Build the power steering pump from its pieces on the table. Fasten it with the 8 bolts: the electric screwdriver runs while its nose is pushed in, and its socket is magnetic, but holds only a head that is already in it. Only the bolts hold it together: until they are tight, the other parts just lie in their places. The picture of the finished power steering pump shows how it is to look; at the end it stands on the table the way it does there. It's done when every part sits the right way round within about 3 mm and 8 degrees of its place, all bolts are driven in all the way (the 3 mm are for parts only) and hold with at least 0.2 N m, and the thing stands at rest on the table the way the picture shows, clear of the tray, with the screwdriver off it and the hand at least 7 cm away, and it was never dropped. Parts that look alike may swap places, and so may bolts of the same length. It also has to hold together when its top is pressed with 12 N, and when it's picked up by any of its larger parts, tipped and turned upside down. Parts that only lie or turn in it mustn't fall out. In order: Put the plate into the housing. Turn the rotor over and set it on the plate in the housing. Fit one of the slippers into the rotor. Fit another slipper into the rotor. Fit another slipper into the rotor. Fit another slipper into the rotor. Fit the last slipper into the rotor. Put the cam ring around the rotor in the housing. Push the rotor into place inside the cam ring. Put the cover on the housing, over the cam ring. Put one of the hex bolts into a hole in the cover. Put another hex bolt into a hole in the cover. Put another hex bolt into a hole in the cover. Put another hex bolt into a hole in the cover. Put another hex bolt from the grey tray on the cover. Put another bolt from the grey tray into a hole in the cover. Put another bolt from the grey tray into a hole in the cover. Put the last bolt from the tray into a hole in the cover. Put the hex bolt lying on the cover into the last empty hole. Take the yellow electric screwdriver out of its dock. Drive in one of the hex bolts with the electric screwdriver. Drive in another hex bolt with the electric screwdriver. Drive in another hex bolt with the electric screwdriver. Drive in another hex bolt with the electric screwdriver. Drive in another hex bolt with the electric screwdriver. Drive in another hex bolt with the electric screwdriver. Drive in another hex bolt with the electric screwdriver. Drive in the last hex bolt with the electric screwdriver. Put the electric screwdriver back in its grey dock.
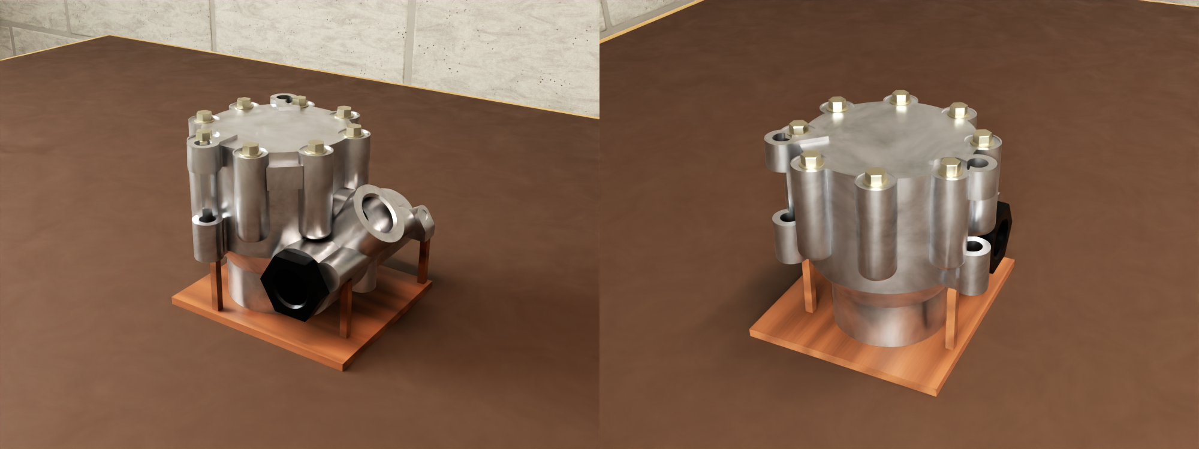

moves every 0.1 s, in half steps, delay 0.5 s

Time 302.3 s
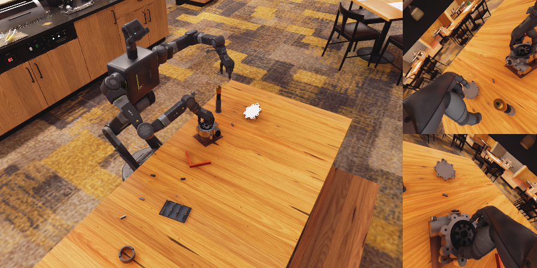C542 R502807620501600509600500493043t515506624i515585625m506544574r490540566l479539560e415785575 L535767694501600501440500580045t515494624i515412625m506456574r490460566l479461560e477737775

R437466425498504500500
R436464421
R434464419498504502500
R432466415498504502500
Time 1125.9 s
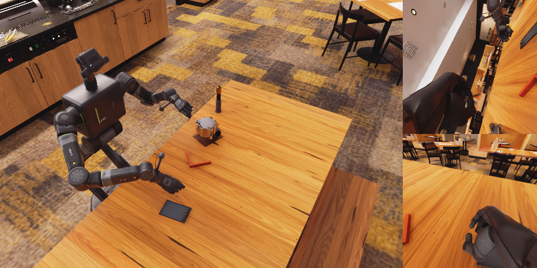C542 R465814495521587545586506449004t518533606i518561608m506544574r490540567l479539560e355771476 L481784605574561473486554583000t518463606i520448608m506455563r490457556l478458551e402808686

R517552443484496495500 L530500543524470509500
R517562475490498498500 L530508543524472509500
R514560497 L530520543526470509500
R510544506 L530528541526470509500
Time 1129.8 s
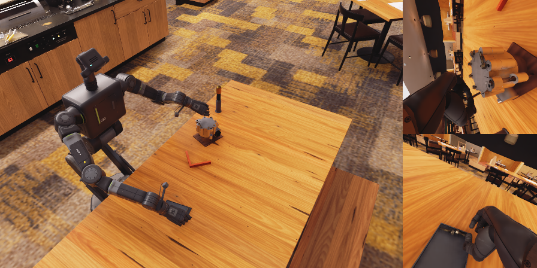C542 R472836465523594524590489457004t518533606i518561608m506544574r490540567l479539560e366777486 L502801636551566555427500568000t518463607i519448609m506455563r490457556l478458551e420802682

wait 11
Li501505496
hold
hold
Lt500496498
hold
hold
hold
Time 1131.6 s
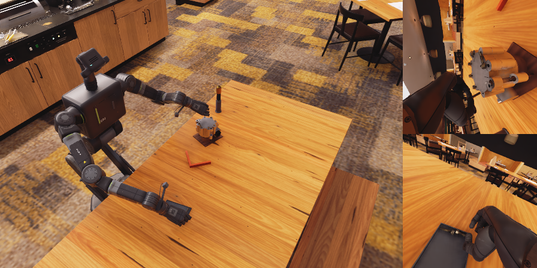C542 R472836465523594524590489457004t518533606i518561608m506544574r490540567l479539560e366777486 L502801636551566555427500568000t518463607i519448608m506455563r490457556l478458551e420802682

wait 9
L498500500504500500500
L498502500510498500500t499496498
L498502498512498501500
L498502498
L498502500t500496498
L498504502
L498502502
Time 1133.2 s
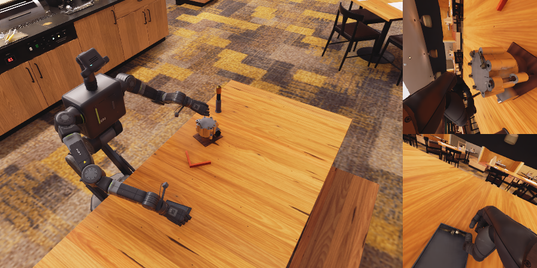C542 R472836465523594524590489457004t518533606i518561608m506544574r490540567l479539560e366777486 L502802636551566556427498568000t518463606i519448608m506455563r490457556l478458551e421802682

L500502500
L500500502
L500500502
L500498504
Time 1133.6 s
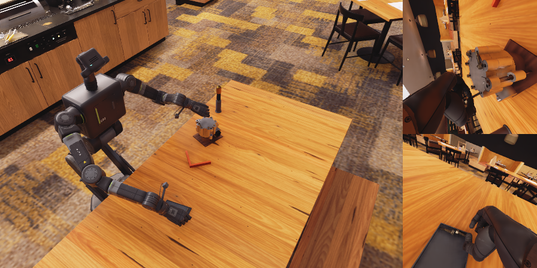C542 R472836465523594524590489457004t518533606i518561608m506544574r490540567l479539560e366777486 L502803636550563559426495567000t518463606i519448608m506455563r490457556l478458551e421802681

hold
hold
hold
hold
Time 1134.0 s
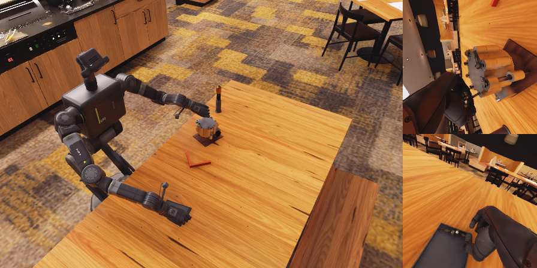C542 R472836465523594524590489457004t518533606i518561608m506544574r490540567l479539560e366777486 L503804636550563559426495567000t518463606i519448608m506455563r490457556l478458551e421802681

hold
hold
hold
hold
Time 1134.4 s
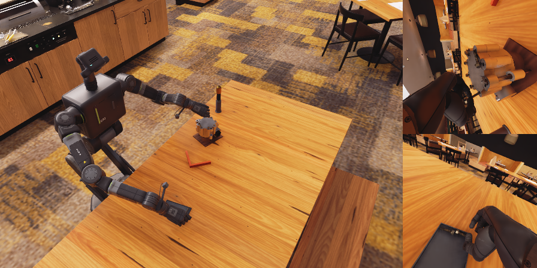C542 R472836465523594524590489457004t518533606i518561608m506544574r490540567l479539560e366777486 L503804636550563559426495567000t518463606i519448608m506455563r490457556l478458551e421802682

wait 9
L498498498504500496500
L496496496510500490500
L492496494517500485500
L490498496523500479500
L490500494525500477500
L490500492527500475500
L490498490525500475500
L490500492525502477500
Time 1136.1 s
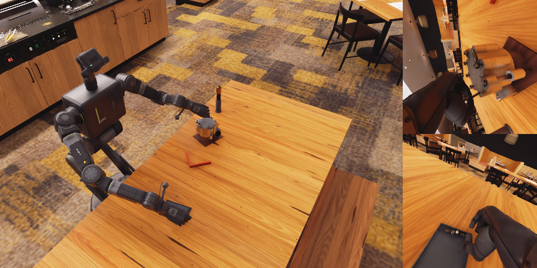C542 R472836465523594524590489457004t518533606i518561608m506544574r490540567l479539560e366777486 L503803636553557563426495567000t518463606i519448608m506455563r490457556l478458551e420802682

L490502492521502481500
L492504496515500485500
L494506496508500490500
L496506498
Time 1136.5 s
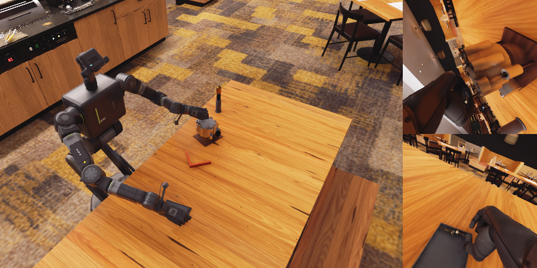C542 R472836465523594524590489457004t518533606i518561608m506544574r490540567l479539560e366777486 L502803635561536571425495566000t518463606i519448608m506455563r490457556l478458551e419804681

L498506498
L498504500
L498502500
L498500500
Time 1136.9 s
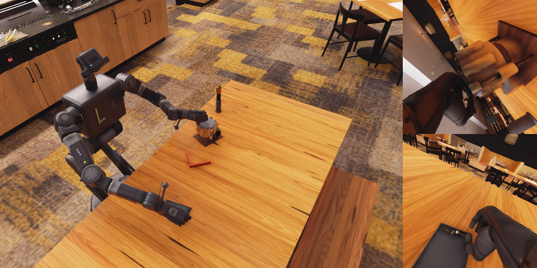C542 R472836465523594524590489457004t518533606i518561608m506544574r490540567l479539560e366777486 L501803634564521574425496566000t518463606i519448608m506455563r490457556l478458551e417805681

hold
hold
hold
hold
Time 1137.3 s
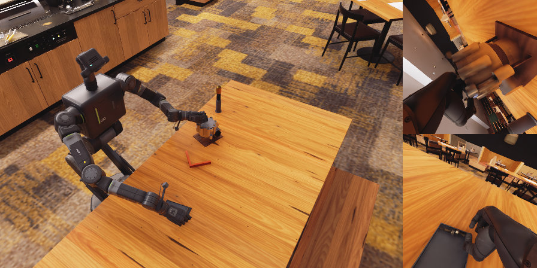C542 R472836465523594524590489457004t518533606i518561608m506544574r490540567l479539560e366777486 L501805634564521574425496566000t518463606i519448608m506455563r490457556l478458551e416805681

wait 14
Lt499496498
hold
hold
Lt500496498
hold
hold
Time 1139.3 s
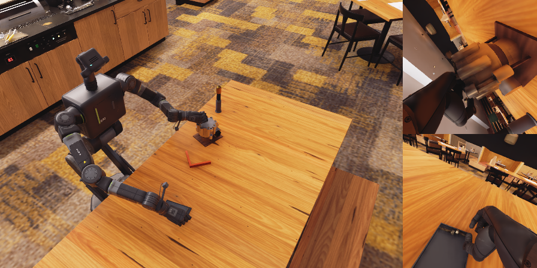C542 R472836465523594524590489457004t518533606i518561608m506544574r490540567l479539560e366777486 L501805634564521574425496566000t518463606i519448608m506455563r490457556l478458551e416805681

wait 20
R498500500
R498512500
R496522500
R496526500
R496522500
R498518500
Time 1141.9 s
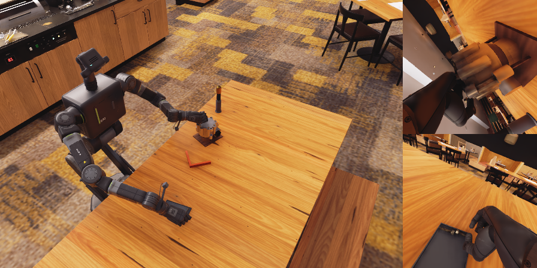C542 R472836465523594524590489457004t518533606i518561608m506544574r490540567l479539560e366777486 L501805633564521574425496566000t517463606i519448608m506455563r490457556l478458551e416805681

R498514500498500500500
hold
hold
hold
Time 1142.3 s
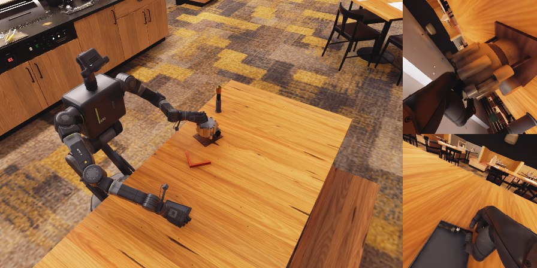C542 R472840465523594524590489457004t518533606i518561608m506544574r490540567l479539560e367779488 L501805633564521574425496566000t517463606i519448608m506455563r490457556l478458551e416805681

Rt500504501i500497501
R498502502i501496501
Rt500504500i501496501
Ri501495500
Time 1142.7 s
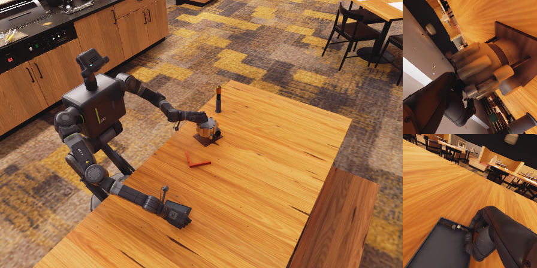C542 R472842465523594524590489457004t518533606i518561607m506544574r490540567l479539560e368779489 L501805634564521574425496566000t517463606i519448608m506455563r490457556l478458551e416805681

Ri500496501
Rt500502500i500496501
Rt500498500i500500501
Rt500500499i500499499m500500499r500500499l500500499
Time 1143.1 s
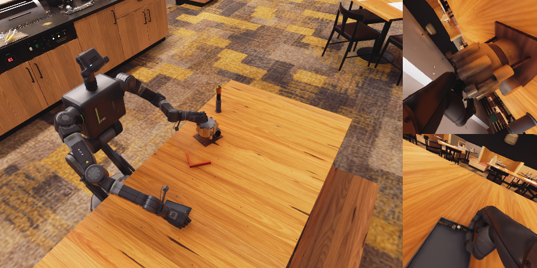C542 R472842465523594524590489457000t518537607i519557607m506544574r490540567l479539560e368779489 L501805634564521574425496566000t517463606i519448608m506455563r490457556l478458551e416805681

Rt500503497i500497497m500500497r500500497l501500497
Rt500505498i500495498
Rm500500497r500500497l501501497
Rm500500497r500500497l501500497
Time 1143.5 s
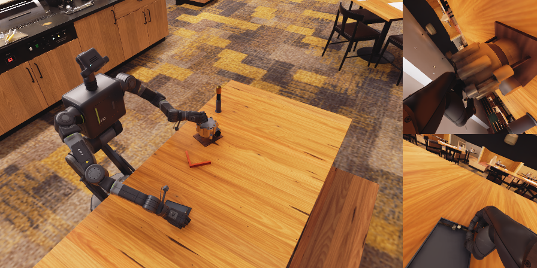C542 R472842465523594524590489457000t518537607i519554608m506544574r490540567l479539560e368779489 L501805634564521574425496566000t517463606i519448608m506455563r490457556l478458551e416805681

Rm500500497l500500498
Rm500500497r500500497l500500498
Rm500500497l500500498
Rm500500497r499500497l500501498
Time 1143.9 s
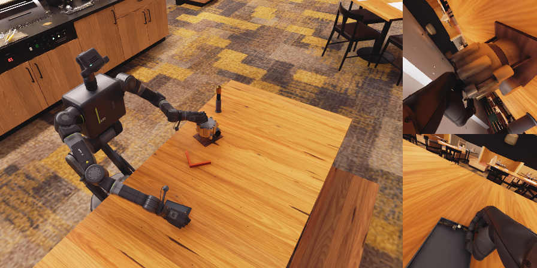C542 R472842465523594524590489457000t518537606i519553607m506544571r490540563l479539557e368779489 L501805634564521574425496566000t517463606i519448608m506455563r490457556l478458551e416805681

Rm500500497l500501498
Rm500500497r500501498
Rm500501498l500501499
Rr500501499
Rr500501499l500501499
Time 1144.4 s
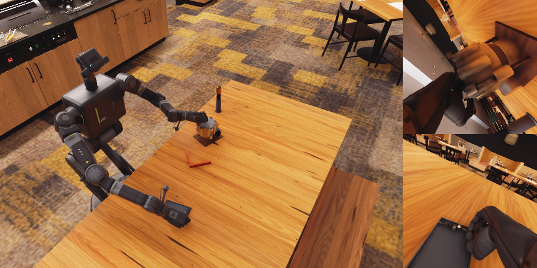C542 R472842465523594524590489457000t518537607i519553607m507544566r491540560l479539553e368779489 L501805634564521574425496566000t517463606i519448608m506455563r490457556l478458551e416805681

hold
Rr500501499
Rr499501499
Rr499501499
Rt500505497
hold
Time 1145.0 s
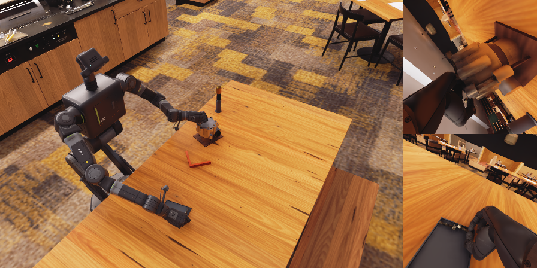C542 R472842465523594524590489457000t518537607i519553607m507545563r490543556l478542551e368779489 L501805634564521574425496566000t517463606i519448608m506455563r490457556l478458551e416805681

hold
Lt501496498
hold
hold
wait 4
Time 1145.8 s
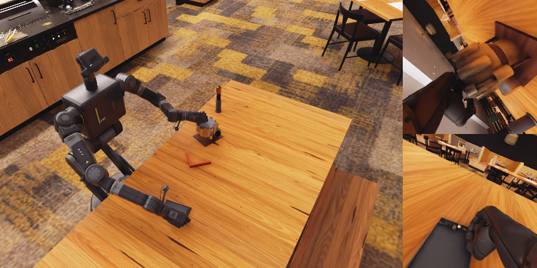C542 R472842465523594524590489457000t518537607i519553607m507545563r490543556l478542551e368779489 L501805634564521574425496566000t518463606i519448608m506455563r490457556l478458551e416805681

hold
hold
hold
hold
hold
hold
hold
hold
hold
hold
Lt500496498
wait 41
Lt500497499i501504498
R496500500 Lt500499499i500501499
R496496500 Lt500501500i500499500
R496488500 L498498500t500502500i500498500
R496480500e489486483 Lt500503500i500498500
R498468500 L494494498t500503500i499497500
R498460500 L490488494t500506501i499492500m500501502r500501502l500501501
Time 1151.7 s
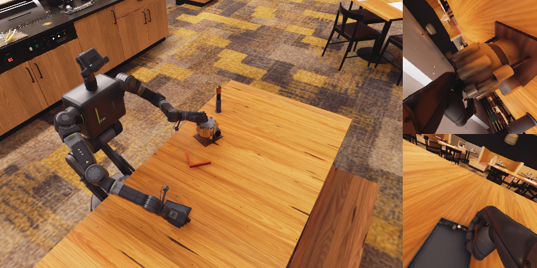C542 R472842465523594524590489457000t518537607i519553607m507545563r490543556l478542551e368779489 L501805634564521574425496566000t518463606i519448608m506455563r490457556l478458551e416805681

R500452500 L487478487t500506501i499492499m500501506r500501504l500502504
R498448504502500500500 L483470485t500503500l501503504
R491456520510502500500 L481464483t500499499i500498500m500500506r500501506l501501505
R482462539518506503500 L481464479i500498500m500500502
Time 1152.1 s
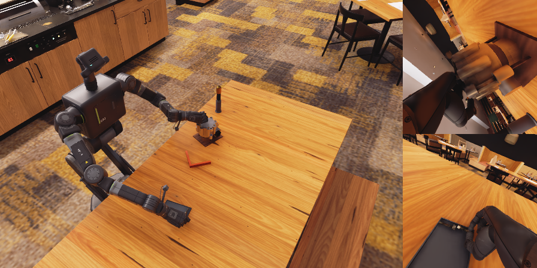C542 R472840465523594524590489457000t517537606i519553608m507545563r490543556l478542551e366777487 L501805633564521574425496566000t518466606i519446608m506455563r490457556l478458551e416805681

R471464559524508505500 L483474467492504502500t500499500m500500502r500501505l500500503
R467456569528510505500i501495497 L484486449484508503500m500500502r500500502
R465450574532510505500 L483492433474512505500m500500504r500500502l500500502
R464450578534510508500 L482492419470516505500m500500502
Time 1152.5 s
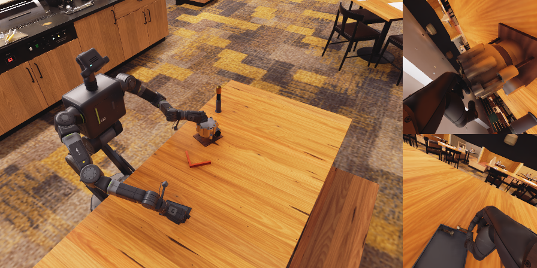C542 R472831466523594524590490457000t517537606i519553608m507545563r490543556l478542551e363774483 L498801631564521574425496566009t518471607i518438607m506456568r490459560l478461555e418806679

R464450578534510508500e467486480 L480492411468518507500m500500502l501500501
R464450578534510508500 L476492407466518508500
R464450578534510506500 L472490407466520508500
R466452579536510508500 L468488408468520509500
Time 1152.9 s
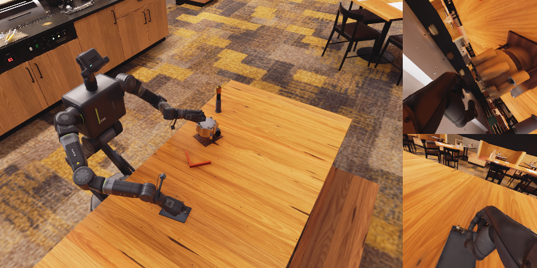C542 R467824477522590538587499451000t517537606i519553608m507545563r490543556l478542551e355773477 L495797623566527570427500569008t518469607i518436608m506456572r490460565l478461558e419809672

R464454578534510508500 L464486408470520509500
R464456578534510508500 L464482410471520511500
R467462573530510505500 L462482410471520511500
R473466565526508505500 L460480410471520511500
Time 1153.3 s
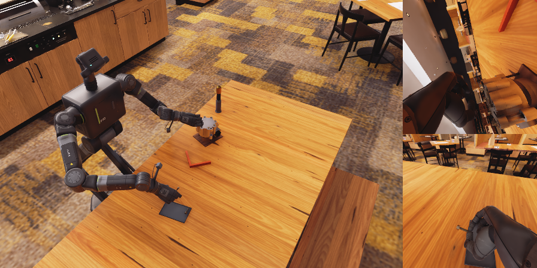C542 R460814493521581555583515446000t517537606i519553608m507545563r490543556l478542551e349771474 L492796605572544554436513575008t518470607i518436608m506457574r490460566l479461559e419813660

R478470551520506503500 L456480408473520511500e499504440
R482476539516504503500 L456478408475520513500
R491486522510502502500 L454478412477520513500e503496444
L450478414477520513500e516488455
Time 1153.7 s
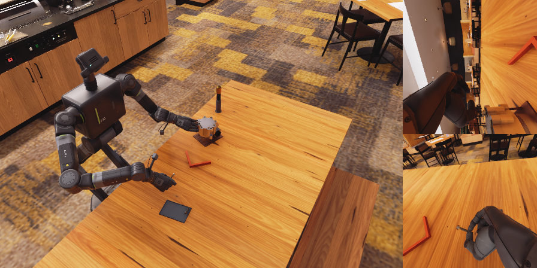C542 R453805509523567570578531445000t517537606i519553608m507545563r490543556l478542551e344771472 L485794586574558534445524580008t518470607i518436608m506457574r490460566l479461559e419816648

R500496502 L444478417481520513500e532478467
L442480421483520515500e538476468
Rt500504498 L439480423483520515500e541470470
L437482423485520515500e543466470
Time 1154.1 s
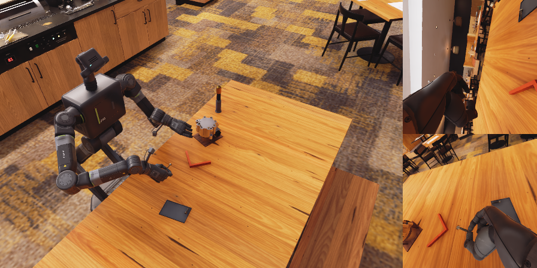C542 R449800518525558577574540446000t517537606i519553608m507545563r490543556l478542551e343772472 L477791567572568513453534581008t518470607i518436608m506457574r490460566l479461559e418816636

L435482425487518515500e544462466
L433482425489518516500e544456462
L431486427491516516500e546450458
L439494429495516516500e532456457
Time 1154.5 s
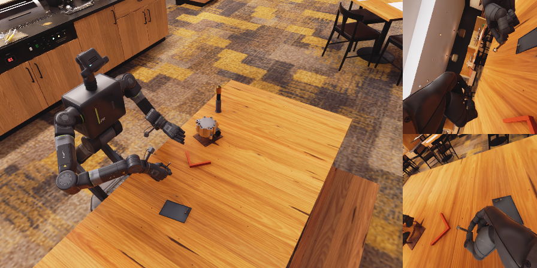C542 R449800518524558578574541447000t517537606i519553608m507545563r490543556l478542551e343772472 L466787550566575495460541582008t518470607i518436608m506457574r490460566l479461559e425812629

L463516442497512512500
L488534455498508508500
L509542474498504504500
L517536487
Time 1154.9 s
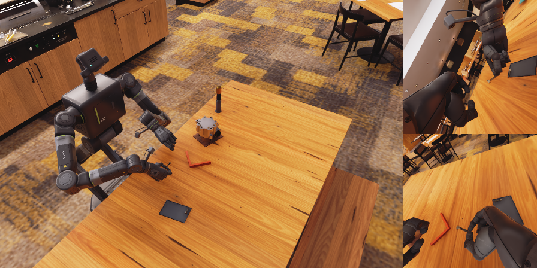C542 R449799518524558578574541447000t517537606i519553608m507545563r490543556l478542551e343771472 L453785534557580481466544583008t518470607i518436608m506457574r490460566l479461559e434803622

L514520497
hold
Rt501504499
hold
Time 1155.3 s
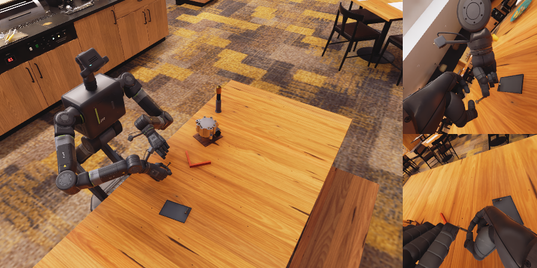C542 R449800518524558578574541447000t517537606i519553608m507545563r490543556l478542551e343771472 L447789522549584476469542585008t518469607i518436608m506457574r490460566l479461559e434802618

hold
hold
Ri501495496
hold
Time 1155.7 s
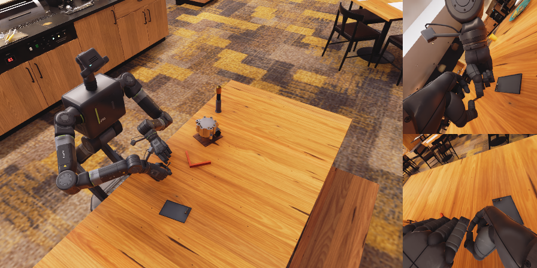C542 R449800518524558578574541447000t517537606i519553608m507545563r490543556l478542551e343771472 L449793521549584476469543585008t518469607i518436608m506457574r490460566l479461559e433802619

hold
Rt500504498i501495497
hold
hold
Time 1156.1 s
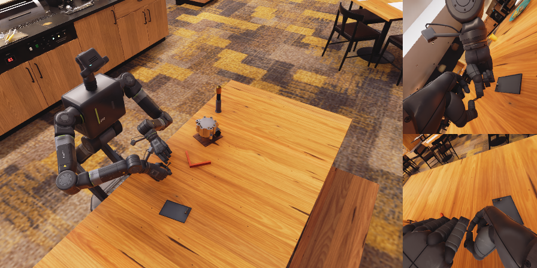C542 R449799518524558578574541447000t517537607i519553608m507545563r490543556l478542551e343771472 L449793521549584475469543585008t518469607i518436608m506457574r490460566l479461559e433802619

hold
hold
hold
hold
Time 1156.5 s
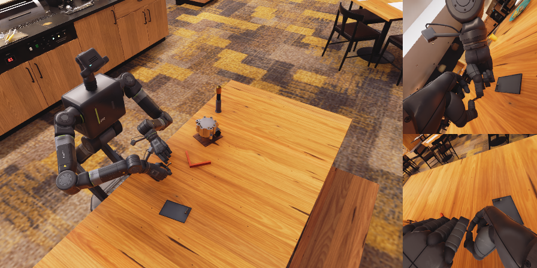C542 R449799518524558578574541447000t518537607i519553607m507545563r490543556l478542551e343771472 L449793521549584475469543585008t518469607i518436608m506457574r490460566l479461559e433803619

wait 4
Ri501496498
hold
Rt500505497
hold
hold
hold
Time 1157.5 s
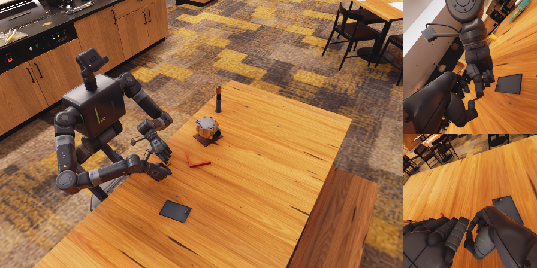C542 R449799518524558578574541447000t518537607i519553607m507545563r490543556l478542551e343771472 L449793521549584475469543585008t518469607i518436608m506457574r490460566l479461559e433802619

hold
L500500502500500502500
L506506502496498508500
L512512501491498516500
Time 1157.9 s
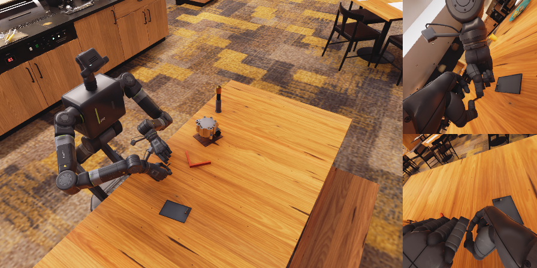C542 R449799518524558578574541447000t518537607i519553607m507545563r490543556l478542551e343771472 L449793521549584475469543585008t518469607i518436608m506457574r490460566l479461559e433802619

L516518501489498516500
L514518499491498512500
L512516499494500508500
L506512498
L504508500500500500500
L500502500
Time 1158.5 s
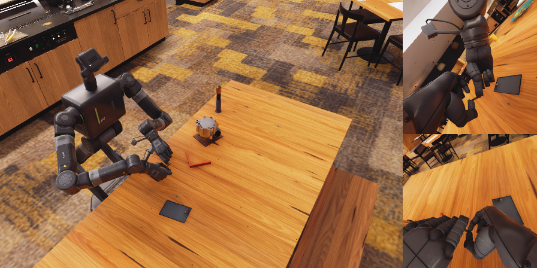C542 R449799518524558578574541447000t518537607i519553607m507545563r490543556l478542551e343771472 L450794520543586473466544583008t518469607i518436608m506457574r490460566l479461559e432804621

hold
hold
Lt500498500i500502500
Lt500495500i500505500
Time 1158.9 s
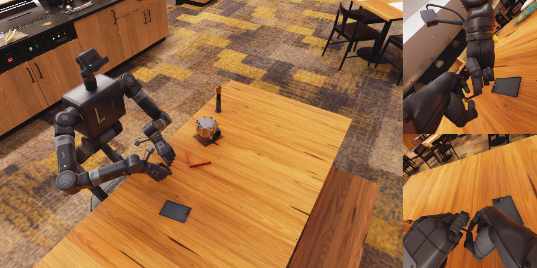C542 R449800518524558578574541447000t518537607i519553607m507545563r490543556l478542551e343771472 L452798520539587470463545582008t518469607i518436608m506457574r490460566l479461559e431805623

hold
Li501505500
Li501505500
Lt500499500i501505500
Lt500498500i500505500
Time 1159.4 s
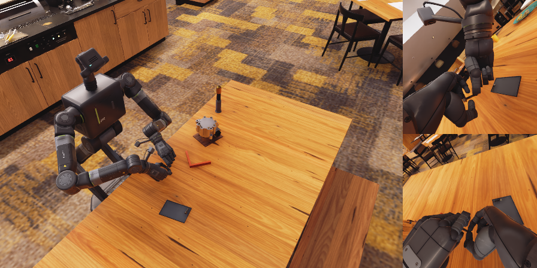C542 R449799518524558578574541447000t518537607i519553607m507545563r490543556l478542551e343771472 L452798519540587471463544582007t518468607i518437608m506457574r490460566l479461559e431805622

Lt500497500i500505500
Lt500500499i499500500
Lt500499498i500502498m500500499r500500499
Lt500497497i501504497m500500497r500500497l500500498
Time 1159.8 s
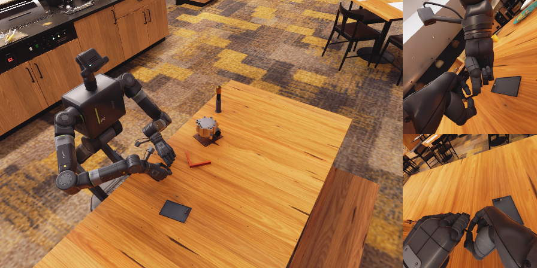C542 R449799518524558578574541447000t518537607i519553607m507545563r490543556l478542551e343771472 L452798519540587471463544582000t518464607i519443608m506457574r490460566l479461559e431805622

hold
Lm500500497r500500497l501500497
Rt501505497 Lt501496498i501504498m500500497r500500497
Lt500496499m500500497l501499498
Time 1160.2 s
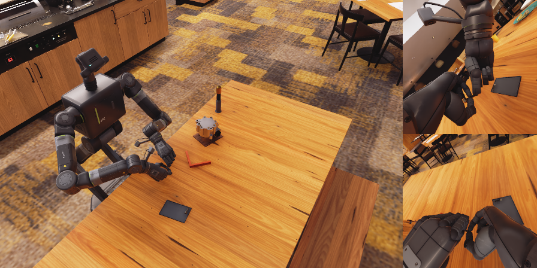C542 R449800518524558578574541447000t517537607i519553607m507545563r490543556l478542551e343771472 L452798519540587471463544582000t518464607i519446608m506457574r490460566l479461559e431805622

Lm500500497r500500497l500500498
Lm500500497l500500498
Lm500500497r500499497l500500498
Lm500500497r500499497l500499498
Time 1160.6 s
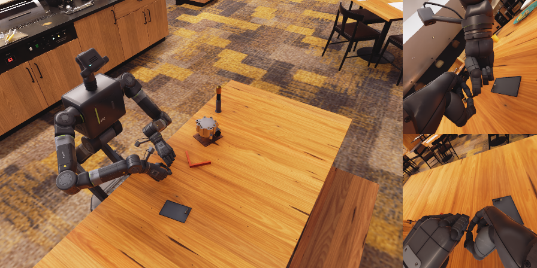C542 R449800518524558578574541447000t517537607i519553608m507545563r490543556l478542551e343771472 L452798519540587471463544582000t518463606i519447607m506456571r490460563l479461557e431805622

Lm500500497l500499498
Lm500499498r500499498
Ll500499499
Lm500499499r500499499
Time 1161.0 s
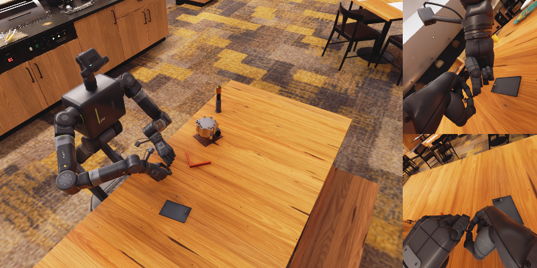C542 R449800518524558578574541447000t518537607i519553608m507545563r490543556l478542551e343771472 L452798519540587471463544582000t518463606i520447608m506456567r490460560l479460554e431805622

Lr500499499l500499499
hold
Ri500496498
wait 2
Lt501497498
